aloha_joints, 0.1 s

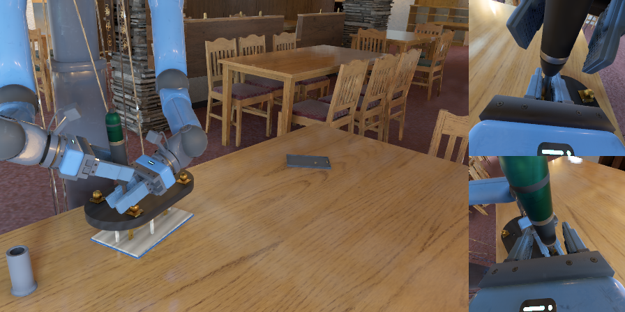R joints 14 12 89 68 -101 100, 522 -117 216, 11 91 -41, 99 -14 -5, 60. L joints -20 13 73 65 -60 99, 522 -132 136, 17 -90 -39, -98 -19 1, 22. Torso joints 724. Base. Camera 1291 -403 573, -74 55 -38, 58 81 3
[-0.351, 0.223, 1.276, 1.136, -1.053, 1.736, 0.23, 0.243, 0.212, 1.558, 1.178, -1.763, 1.753, 0.63, 0.724, 0.000, 0.000, 0.000]

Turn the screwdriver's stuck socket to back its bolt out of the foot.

[-0.324, 0.306, 1.159, 1.167, -1.196, 1.640, 0.23, 0.244, 0.216, 1.555, 1.177, -1.766, 1.757, 0.63, 0.724, 0.000, 0.000, 0.000]
